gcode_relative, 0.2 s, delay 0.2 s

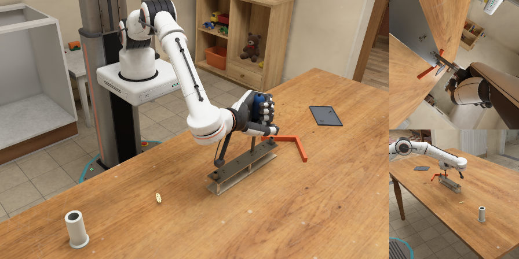R 779 26 171, 64 76 -13, -77 62 -17, 0, tips 49 92 145, 29 59 90, 8 55 91, -13 51 85, -31 49 81. Base. Camera 1228 -779 717, -60 58 -55, 69 73 1

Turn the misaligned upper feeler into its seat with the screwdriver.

G91 G1 X4.9 Y-7.5 Z0.0 A0.0 B0.1 C-6.5 S0.0
